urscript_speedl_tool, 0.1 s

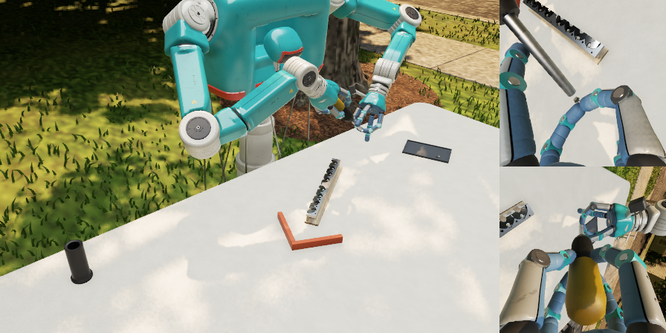R 255 504 1127, 61 64 48, 77 -62 -16, 26, tips 0 -19 123, 21 0 122, 0 21 123, -19 0 123. L 359 626 1213, -37 75 -55, -83 0 56, 0, tips 0 5 111, 77 0 121, 0 -6 111, -82 0 119. Base. Camera 734, 0 53 85, 100 0 0

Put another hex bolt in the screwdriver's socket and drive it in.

speedl(in_tool([-0.001, 0.003, 0.006, 0.00, 0.00, 0.00]), a=5) # right
rq_move(232) # right
set_thumb([0.000, 0.000, 0.000]) # right
set_index([0.000, 0.000, 0.000]) # right
set_middle([0.000, 0.000, 0.000]) # right
set_ring([0.000, 0.000, 0.000]) # right
speedl(in_tool([0.000, 0.000, 0.000, 0.00, 0.00, 0.00]), a=5) # left
rq_move(255) # left
set_thumb([0.000, 0.000, 0.000]) # left
set_index([0.000, 0.000, 0.000]) # left
set_middle([0.000, 0.000, 0.000]) # left
set_ring([0.000, 0.000, 0.000]) # left
set_base([0.000, 0.000, 0.00])
